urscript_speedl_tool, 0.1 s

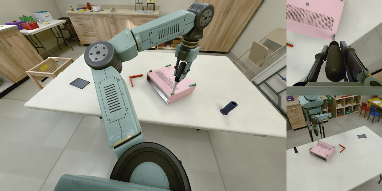R 196 315 427, 1 100 -2, 67 -2 -74, 32. Base. Camera 574, 0 75 66, 100 0 0

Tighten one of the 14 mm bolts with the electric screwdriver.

speedl(in_tool([0.000, 0.000, 0.010, 0.00, 0.00, 0.00]), a=5)
rq_move(255)
set_base([0.000, 0.000, 0.00])
